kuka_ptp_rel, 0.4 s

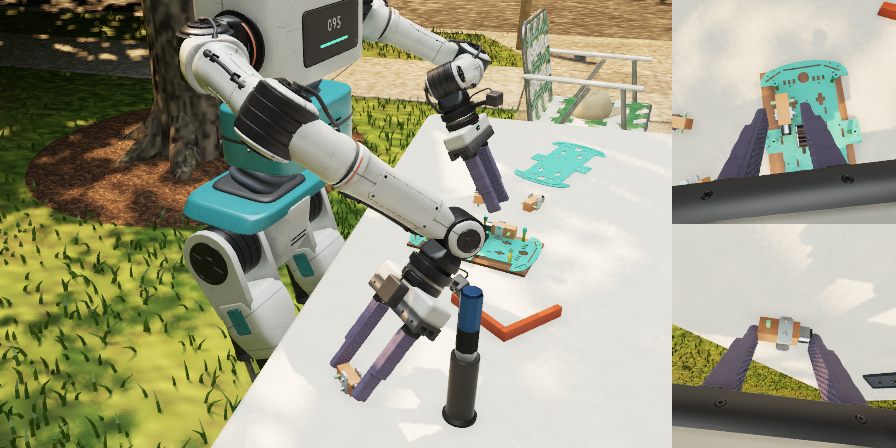R joints 89 38 -126 81 -93 93 -11, 402 -412 27, -38 -52 -76, 81 -59 0, 62. L joints 58 35 -76 124 -144 94 78, 453 110 95, 49 -1 -87, -2 -100 0, 40. Torso joints 352. Base. Camera 742 -1046 658, -44 77 -47, 87 49 -1

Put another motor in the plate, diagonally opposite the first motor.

R: PTP_REL {A1 1.99, A2 1.26, A3 0.73, A4 1.90, A5 1.01, A6 1.60, A7 -0.70}
R: GRIP(51.5)
L: PTP_REL {A1 -0.08, A2 3.30, A3 4.74, A4 3.03, A5 5.02, A6 -2.76, A7 0.20}
L: GRIP(50.5)
